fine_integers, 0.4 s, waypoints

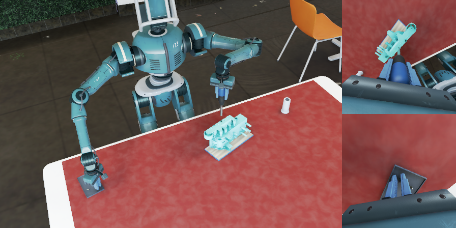R 455 -533 20, 0 -1 -100, 74 -68 1, 11. L 416 186 324, -1 1 -100, -70 -71 0, 34. Base. Camera 1615 -470 1454, -71 22 -67, 36 93 -7
45531,-53254,2009,28700,12586,30,1085,41605,18606,32350,-29016,11920,182,3421,0,0,0

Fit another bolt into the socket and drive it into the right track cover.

45521,-53266,1372,28704,12578,36,1085,41627,18623,32374,-29013,11921,178,2470,8,-51,0
